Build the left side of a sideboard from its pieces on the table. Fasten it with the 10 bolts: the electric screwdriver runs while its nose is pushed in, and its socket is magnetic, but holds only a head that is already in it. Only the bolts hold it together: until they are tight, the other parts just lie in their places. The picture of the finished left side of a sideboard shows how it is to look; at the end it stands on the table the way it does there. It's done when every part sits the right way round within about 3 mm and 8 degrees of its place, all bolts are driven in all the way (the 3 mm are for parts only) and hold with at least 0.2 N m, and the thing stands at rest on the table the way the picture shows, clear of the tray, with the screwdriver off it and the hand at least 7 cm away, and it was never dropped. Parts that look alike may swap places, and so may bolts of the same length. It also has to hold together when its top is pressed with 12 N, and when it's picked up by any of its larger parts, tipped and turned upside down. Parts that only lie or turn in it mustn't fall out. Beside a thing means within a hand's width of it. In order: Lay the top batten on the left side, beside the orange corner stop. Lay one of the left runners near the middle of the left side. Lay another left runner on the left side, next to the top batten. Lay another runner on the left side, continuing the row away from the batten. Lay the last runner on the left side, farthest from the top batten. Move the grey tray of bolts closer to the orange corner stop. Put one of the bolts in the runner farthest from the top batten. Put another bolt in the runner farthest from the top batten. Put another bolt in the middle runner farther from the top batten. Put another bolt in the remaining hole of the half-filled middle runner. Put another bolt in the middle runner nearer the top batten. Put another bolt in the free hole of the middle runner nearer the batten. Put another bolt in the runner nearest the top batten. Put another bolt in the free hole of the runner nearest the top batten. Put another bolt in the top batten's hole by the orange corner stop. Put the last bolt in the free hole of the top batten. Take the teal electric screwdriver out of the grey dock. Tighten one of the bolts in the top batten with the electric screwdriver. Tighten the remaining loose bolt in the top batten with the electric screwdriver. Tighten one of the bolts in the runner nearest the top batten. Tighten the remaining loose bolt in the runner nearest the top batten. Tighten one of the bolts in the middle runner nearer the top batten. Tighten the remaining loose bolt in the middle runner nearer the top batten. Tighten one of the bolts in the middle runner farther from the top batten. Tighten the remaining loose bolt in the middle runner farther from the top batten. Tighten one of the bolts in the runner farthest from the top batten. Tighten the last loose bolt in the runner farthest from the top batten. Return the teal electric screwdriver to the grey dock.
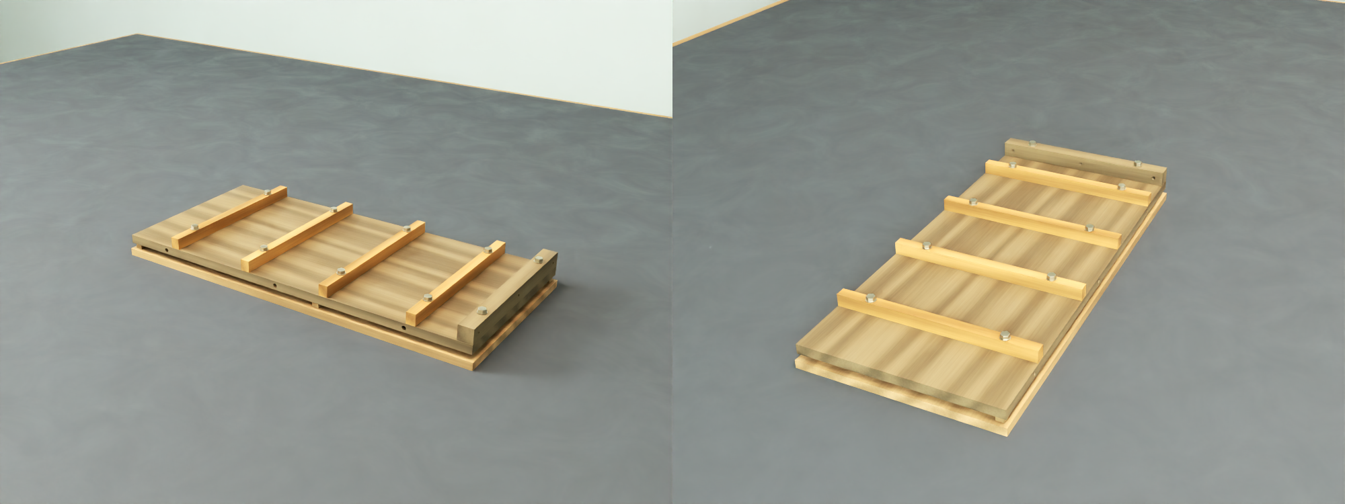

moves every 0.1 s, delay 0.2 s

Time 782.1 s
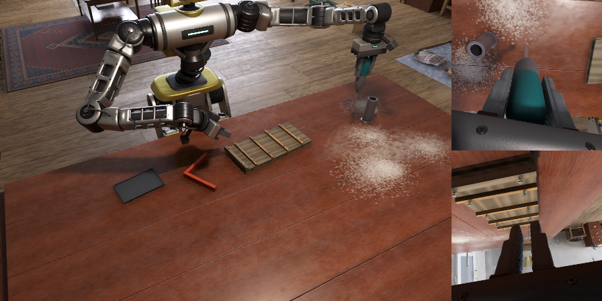C540 R499694503563566541442505581011e393663485 L619660542501600500404501472034e590629604

R504502496474477485489 L475504457e501508463
R503503496474476486500 L476501455500501500500e500502461
R503502496473475486500 L475499455e499496461
R504502496473475486500 L472499456e497494462
R505501496473475486500 L469499458e495492464
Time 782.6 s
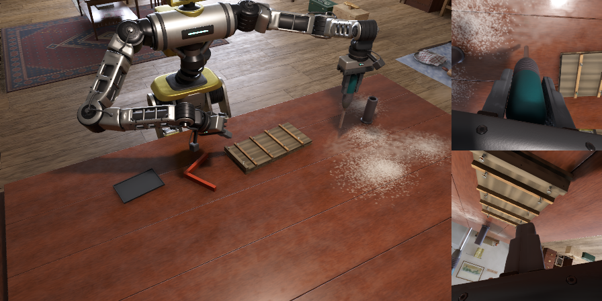C540 R501696500564568536423554534000e394663485 L602665519500600501404500473034e591633584

R504502497473475487500e502495498 L466499461
R503503497473475487500 L464499465
R503502496473476488500 L461499470e491495472
R503503496473475488500 L458500475500501501500
R504501496473475488500 L455498479e490496477
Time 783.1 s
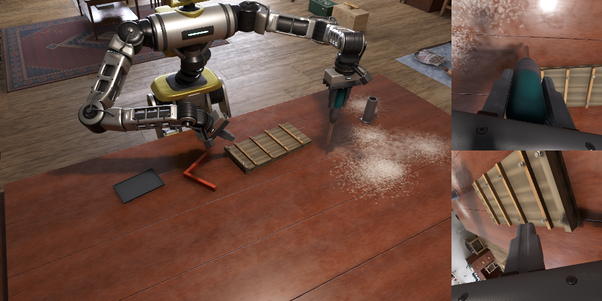C540 R503697499565569532440572466000e396662483 L584665497500600500404500473034e587630565

R504501496473475489500 L452499483e490492479
R504502496472475489500 L451500488
R504502496472475489500 L451499492
R504502496472475490500 L449498497500501500500e490497482
R504502496473475491500e504496494 L448498500e490489484
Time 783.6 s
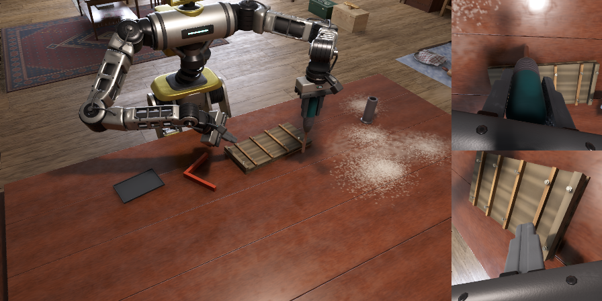C540 R506698496567570527483549415000e397660482 L559666488500600500404500473034e581628553

R503501497475477492500 L448498503
R503500497479481493500 L448497502
R501502499486487496500 L450500499e482498477
R501500498491493497500 L455499493
R500500499496497498500 L461499489
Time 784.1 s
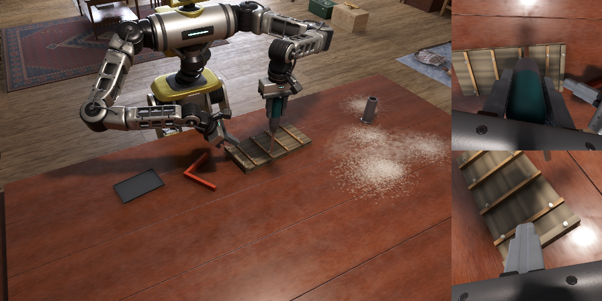C540 R507699495567570523523509403000e398658480 L534665488500600500403500474034e575625545

L468498487
L478498489
L487498493
L495498497
L499499499
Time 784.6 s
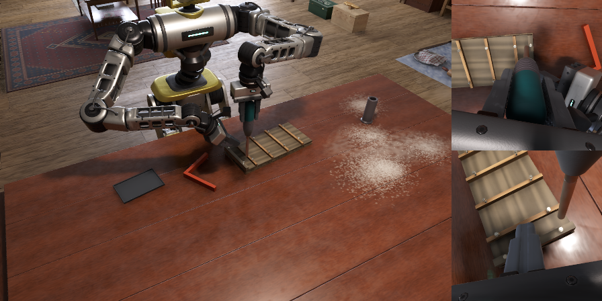C540 R508699494568570522530500405000e398658480 L514665483500600501403500474034e564624533

hold
L500499500
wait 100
L500500500
L500501500
L500503500
L500503500
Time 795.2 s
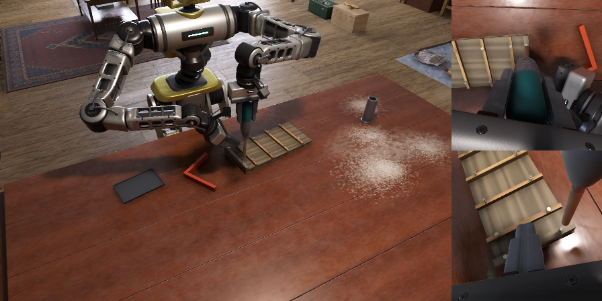C540 R508699494568570522530501405000e398658480 L513665482500600500403500474034e563624532

L500503501
R500501500 L500503501
R501506500 L500503501
R501512500 L500501500
R500518500
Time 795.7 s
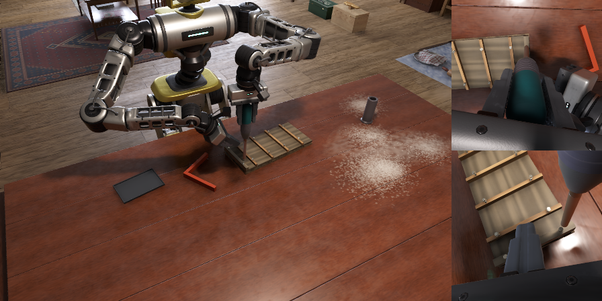C540 R508699494568570522530501404000e398658480 L513667482500600500403500474034e563625533

R500522500
R500521500
R500517501
R500511500
R501507501
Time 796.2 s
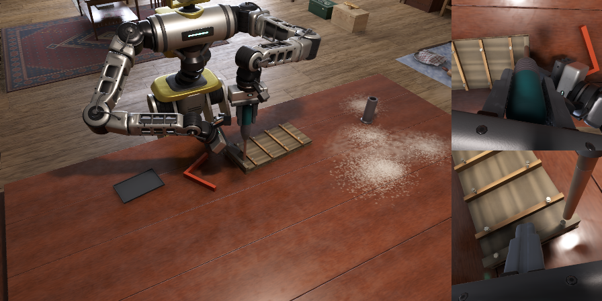C540 R508708494568570522530501405000e399662482 L513668482500600501403500474034e563626533

R501505500
hold
hold
L500499500
hold
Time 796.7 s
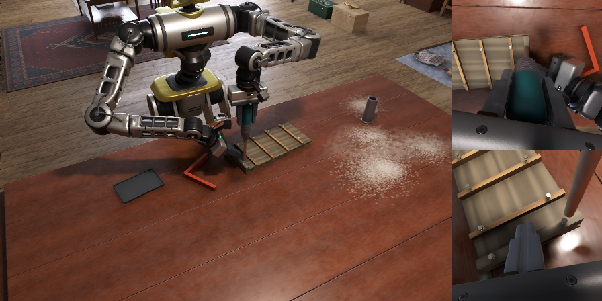C540 R509711494569569521530500405000e399664483 L513668482500600500403500474034e563626533

hold
hold
hold
hold
hold
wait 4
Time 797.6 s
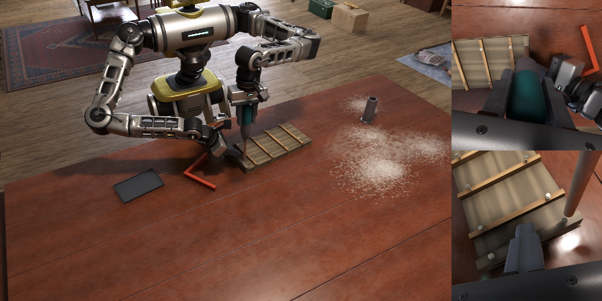C540 R509711494569569521530500404000e399664483 L513668482500600500403500474034e563626533

hold
hold
hold
hold
hold
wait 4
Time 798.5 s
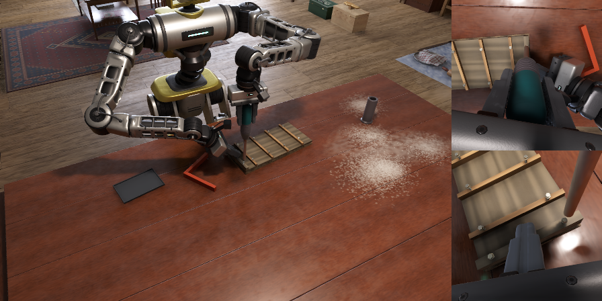C540 R509711494569569521530500404000e399664483 L513668482500600500403500474034e563626533

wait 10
L499503501
L498509502
L499509502
L500504501
hold
hold
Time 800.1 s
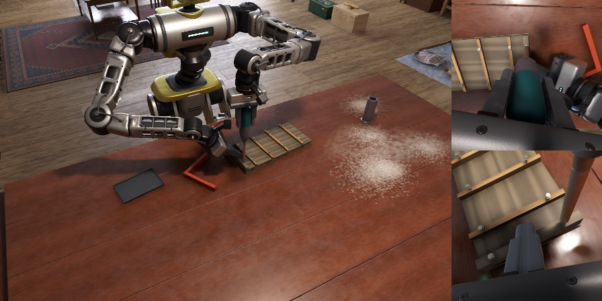C540 R509711494569569521530500404000e399664483 L513671483500600500403500474034e563627533

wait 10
L500502500
L500504500
L500506500
L500506500
R499505500
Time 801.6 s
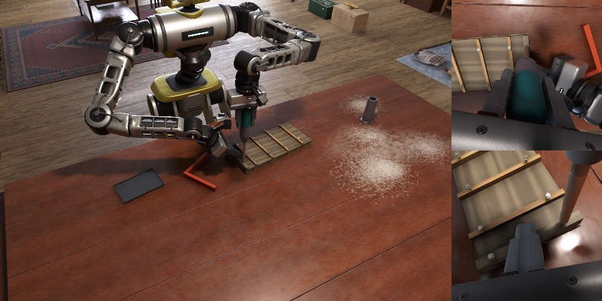C540 R508711494569569521530500404000e399664483 L513671483500600500403500474034e563628533

L500505500
hold
L500505500
L500505500
L500505500
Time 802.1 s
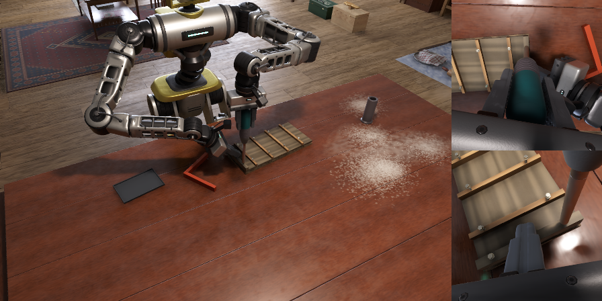C540 R508711494569569521530500404000e399664483 L513672483500600500403500474034e563628533

L500505500
L500506500
hold
hold
L500505500
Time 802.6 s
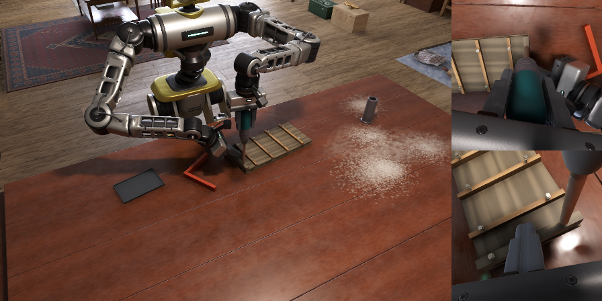C540 R508711494569569521530500404000e399664483 L513673483500600500403500474034e563629533

hold
hold
L500506500
hold
hold
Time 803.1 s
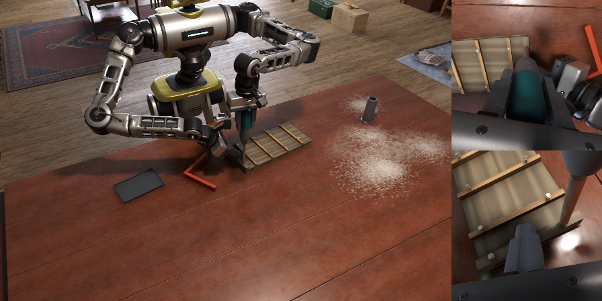C540 R509711494569569521530500404000e399664483 L513673483500600500403500474034e563629533

hold
hold
L500506500
hold
hold
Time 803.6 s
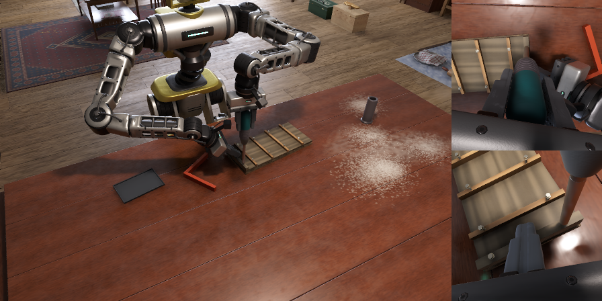C540 R508711494569569521530500404000e399664483 L513673483500600500403500474034e563629533

hold
L500506500
hold
hold
L500506500
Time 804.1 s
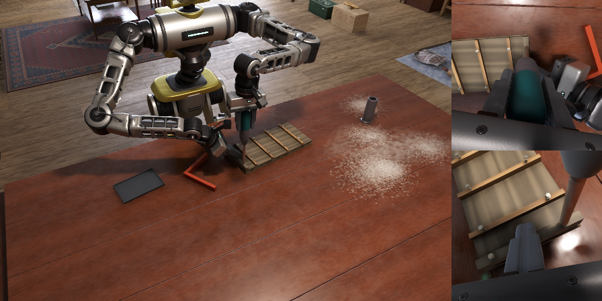C540 R508711494569569521530500404000e399664483 L513674483500600500403500474034e563629533

hold
hold
hold
L500506500
hold
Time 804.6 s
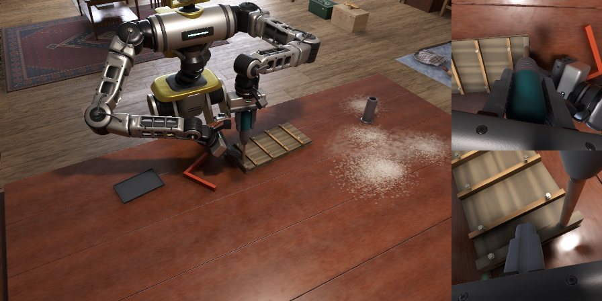C540 R508711494569569521530500404000e399664483 L513674483500600500403500474034e563629533

hold
hold
hold
hold
hold
